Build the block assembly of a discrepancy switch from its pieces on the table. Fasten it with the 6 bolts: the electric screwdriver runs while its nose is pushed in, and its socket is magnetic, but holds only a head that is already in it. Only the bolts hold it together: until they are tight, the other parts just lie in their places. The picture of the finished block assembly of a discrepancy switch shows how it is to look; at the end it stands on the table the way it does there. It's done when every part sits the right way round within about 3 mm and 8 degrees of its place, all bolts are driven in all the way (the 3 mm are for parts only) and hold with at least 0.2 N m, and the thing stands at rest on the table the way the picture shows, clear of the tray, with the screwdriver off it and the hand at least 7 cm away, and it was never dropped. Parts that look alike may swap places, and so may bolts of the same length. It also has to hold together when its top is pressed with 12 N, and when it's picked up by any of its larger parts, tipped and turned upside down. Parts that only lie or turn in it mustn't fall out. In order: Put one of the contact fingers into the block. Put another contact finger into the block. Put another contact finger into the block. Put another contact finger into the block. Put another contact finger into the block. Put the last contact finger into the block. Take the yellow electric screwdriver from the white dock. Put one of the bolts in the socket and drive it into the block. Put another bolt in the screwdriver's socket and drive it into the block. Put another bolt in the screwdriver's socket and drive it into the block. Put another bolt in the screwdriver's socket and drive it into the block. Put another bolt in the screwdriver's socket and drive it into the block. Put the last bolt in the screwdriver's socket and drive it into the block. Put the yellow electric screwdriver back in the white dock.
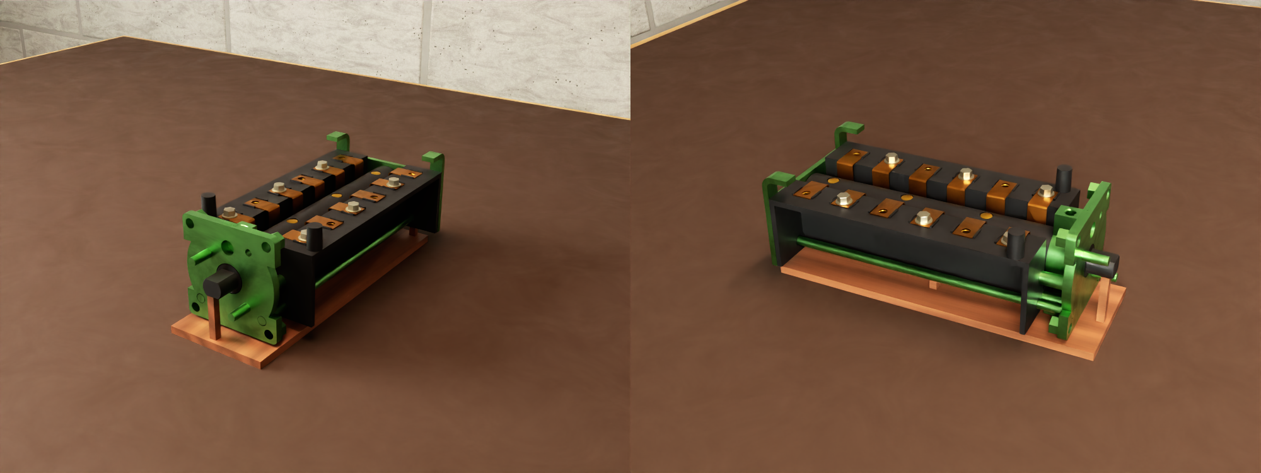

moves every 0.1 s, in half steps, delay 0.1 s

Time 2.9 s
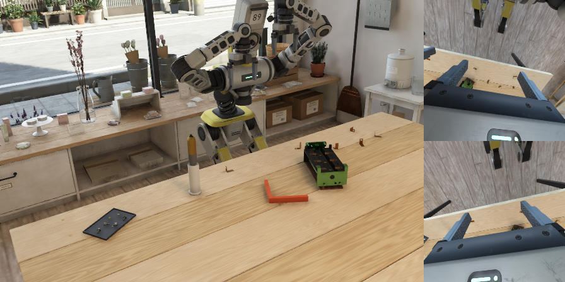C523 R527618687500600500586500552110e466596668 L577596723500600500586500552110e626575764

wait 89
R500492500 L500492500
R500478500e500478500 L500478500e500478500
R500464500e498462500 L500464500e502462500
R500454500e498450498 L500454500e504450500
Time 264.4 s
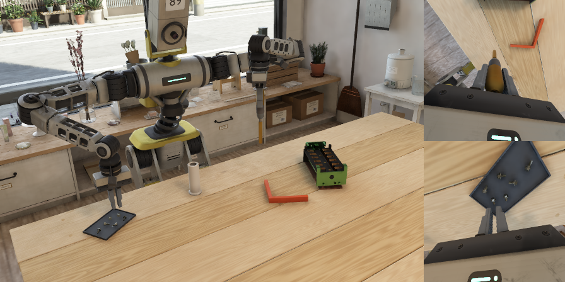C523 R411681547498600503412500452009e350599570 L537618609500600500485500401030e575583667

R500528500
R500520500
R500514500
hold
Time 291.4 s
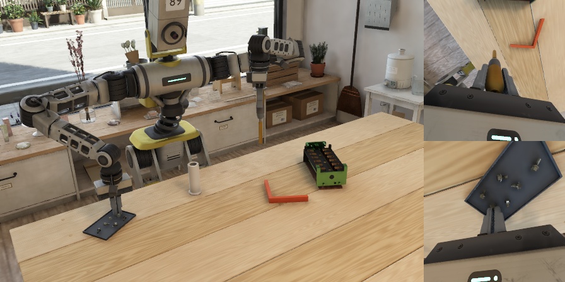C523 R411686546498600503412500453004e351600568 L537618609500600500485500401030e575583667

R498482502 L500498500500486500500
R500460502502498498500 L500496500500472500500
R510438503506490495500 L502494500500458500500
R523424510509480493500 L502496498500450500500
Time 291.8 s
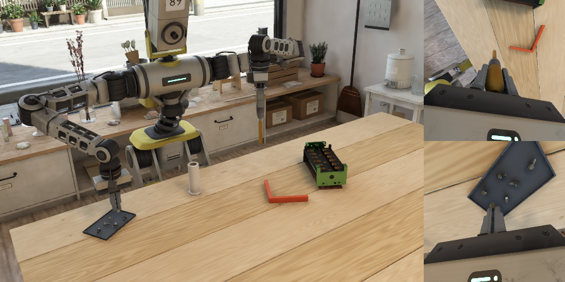C523 R411681547500600504413502452004e350600570 L537618609500600500500500400030e575583667

R544420519515468488500 L502498500500450500500
R563424527518462484500 L502496500500458500500
R578432534518458480500e531478469 L502496500500470500500
R584442537518456476500 L500498500500480500500
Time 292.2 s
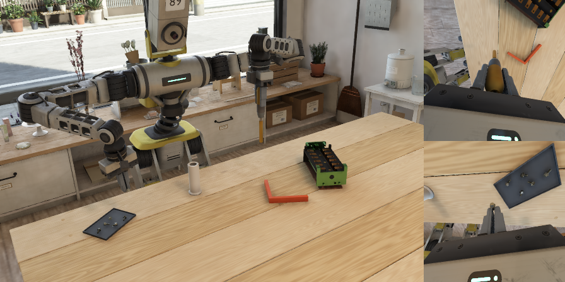C523 R422664551507599516428516433004e351597569 L537617609500600500533500406030e575582667

R590452537517456474500
R595460538517458472500e552486460 L500500500500498502500
R595466540515460470500
R593472542513460468500 L500496500500500500500
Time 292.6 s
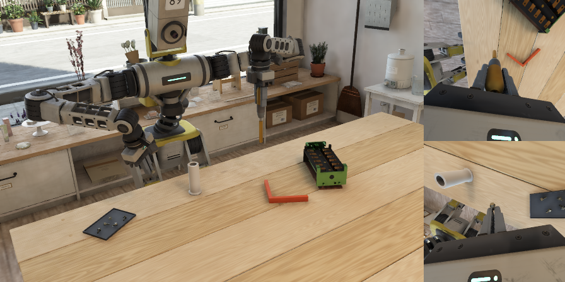C523 R442654560518593532458537417004e361593560 L537618609500600500539500408030e575582667

R595480544513460466500
R599486542511462467500e567508467
R603490541508464465500 Le498498504
R603492543508466463500
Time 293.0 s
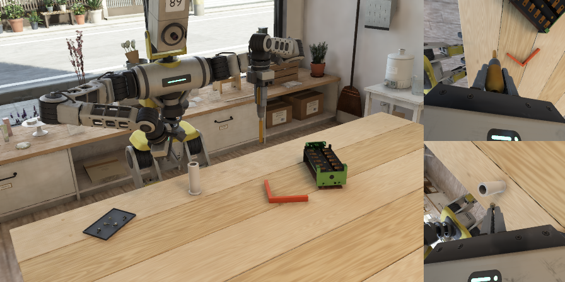C523 R464650569528584546495550413004e375594552 L537618609500600500539500408030e575582667

R603494543508468463500 L500498500
R601500541506470461500
R601500541506470459500
R597502544504472459500
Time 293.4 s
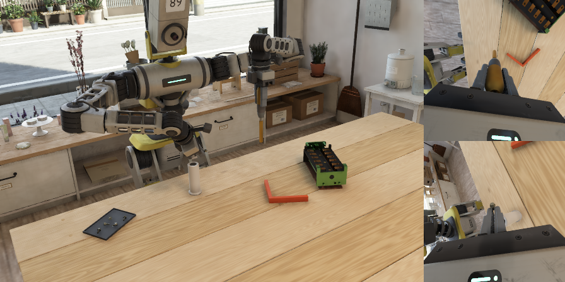C523 R483648577536574557526551418004e392600547 L537617609500600500539500408030e575581667

R593506546503474457500
R593512546503476457500
R595518546501478458500
R595524546499478456500e579560524
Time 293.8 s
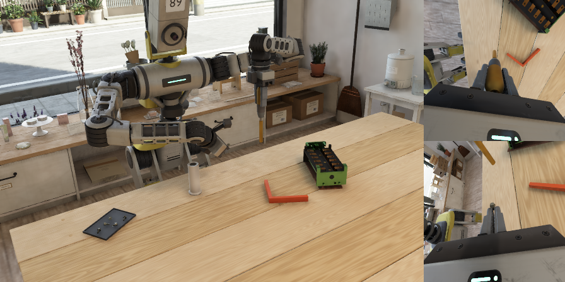C523 R507650588544557569560538430004e409611547 L537617609500600500539500408030e575581667

R591530545499480456500
R585536543499484456500
R579544542500486458500
R567548541500488464500
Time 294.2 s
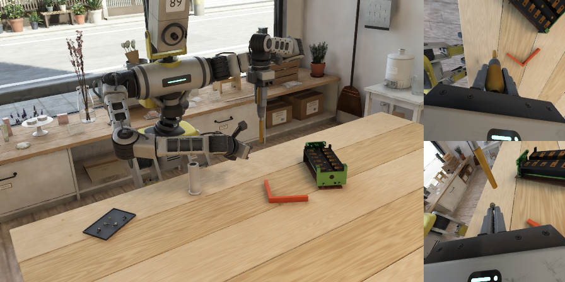C523 R524655597549544575577518439004e425625553 L537617609500600500539500408030e575581667

R548540539499492474500
R532528535498498484500
R521512530497500492500
R515502525
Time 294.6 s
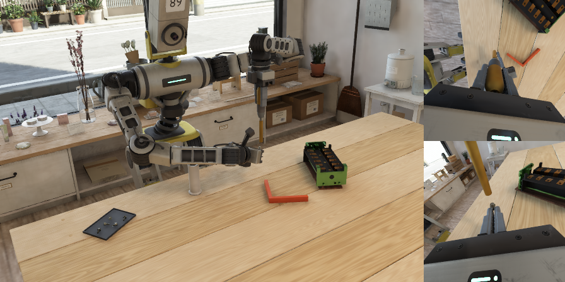C523 R536663607552533579583501444004e435636563 L537617609500600500539500408030e575581667

R507498513
hold
hold
hold
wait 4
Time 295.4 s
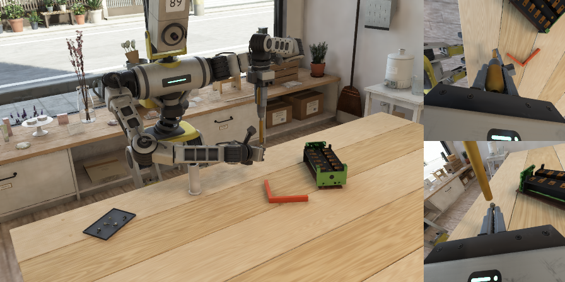C523 R538663609552533578583500444004e437636565 L537617609500600500539500408030e575581667

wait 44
R500500500500500498500
R500494500495500490500
R500488498488500481500
R500484498488500481500
R500486500490500485500
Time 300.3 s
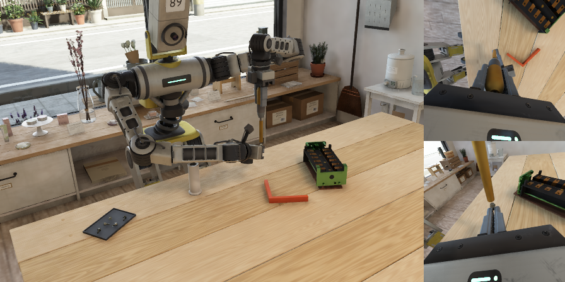C523 R538662609555533577583492445004e436637564 L537617609500600500539500408030e575581667

R498488500493500491500
R500490500 L500498500500502500500
R502494498 L500498500500520500500
R504496498 L500498500500542500500
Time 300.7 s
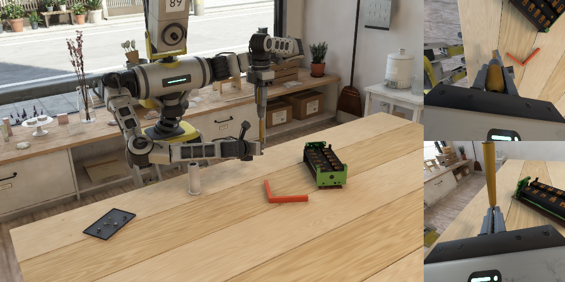C523 R538659609557533575582483445004e434636563 L537617609500600500537500407030e575581667

R504496498 L500500502500572500500
R502496498 L498500504500596500500
L498500504502608500500
L498500504502608500500e502506498
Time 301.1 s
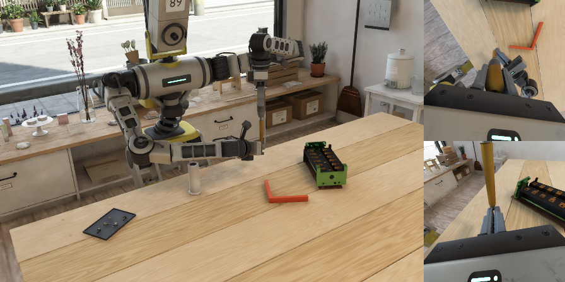C523 R538659608557533575582483446004e435636563 L537617609500600499479499402030e575583667

R500496498502500500500 L498502504502592500500
R498498500504500504500 L498502504502568500500
R496498500507500511500 L500500502504528502500
R496498502512500515500 L500500500504494502500
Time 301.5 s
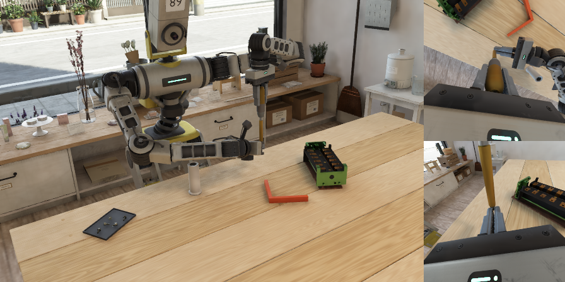C523 R538658608556533576582486445004e435636563 L537617610501600499428499431030e576585667

R496498502512500517500 L500500500502488500500
R494498501510502515500 L500500500502486500500
R496496500505500510500 L500498500502454500500
L500498498502418500500
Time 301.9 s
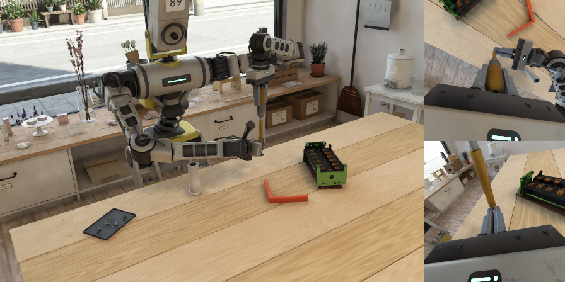C523 R537658609553533578583498444004e436634563 L537617609500600499433499425030e575585666

R500500498 L502500498502402500500
L502500498500398500500e496486504
R500500500 L500500500500398498500
R500500502 L500498500502406498500
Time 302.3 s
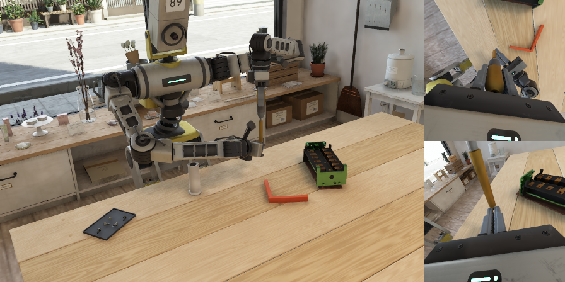C523 R537658609552533579583500445004e437634563 L537617609499600499505499400030e575583667

L500500500502440500500
hold
hold
hold
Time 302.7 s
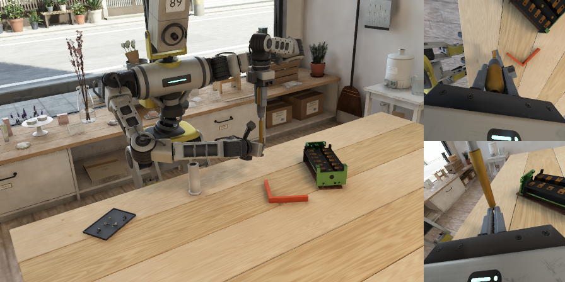C523 R537658609552533579583500445004e437634563 L537617609500600500540500408030e575582667

hold
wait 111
R500500500500500500514
R500500500500500500508
L500498500
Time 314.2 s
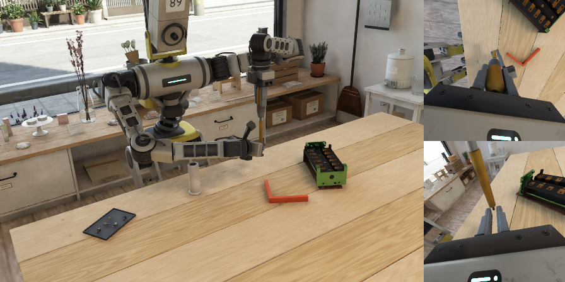C523 R537658609552533579583500445017e437634563 L537617609500600500539500408030e575582667

hold
R495502492
R486506477
R474498465500502504500
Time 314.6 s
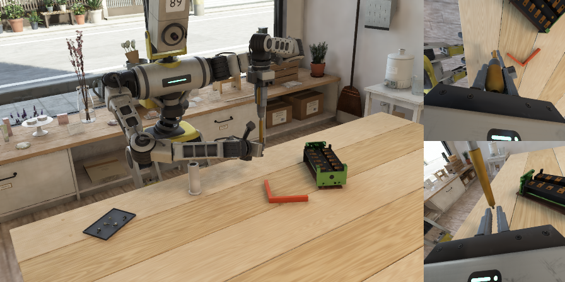C523 R537658608552533579583500445012e436634563 L537617609500600500539500408030e575582667

R466482461501506514500
R455468459501508526500 L508498501
R437462452502512536500e448434449 L529500505
R422460448500516542500 L553500508
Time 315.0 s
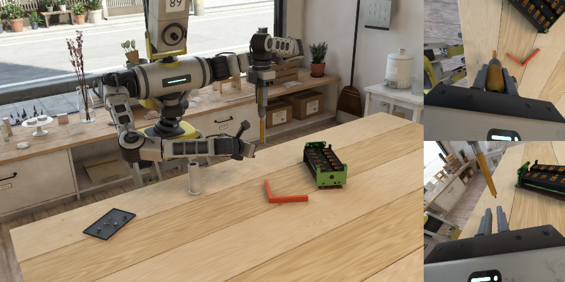C523 R528654599551540576580512441012e429630557 L539617609500600500539500408030e575582668

R416464449501518544500 L574494514
R411470453500518542500 L588488517
R405476454500520542500 L595484520
R401482454499522542503 L597484520
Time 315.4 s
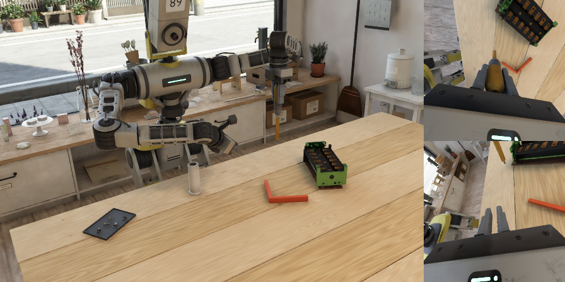C523 R509647588546555570563535431012e414614548 L555616612499600500539500408030e576585676

R401488454499524542500 L598488518
R401492454496524541500 L598498516e498504522
R402492452496526541496 L596514514
R400494452496528541500 L578530514
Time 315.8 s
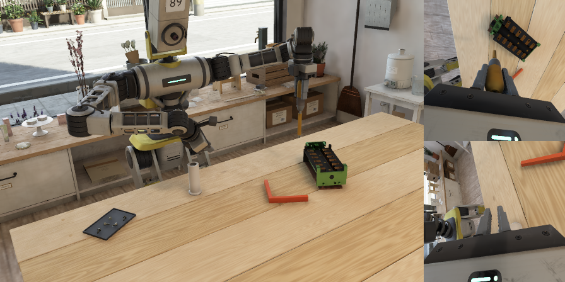C523 R488644578540569560536549420015e396603546 L577615616499600500539501408030e576587682

R397496455496530539500e424458518 L543550509
R395500455494532537500 L515552504e500514518
R394508453492532535500 L500542502
R394514453492534535500 L498528502
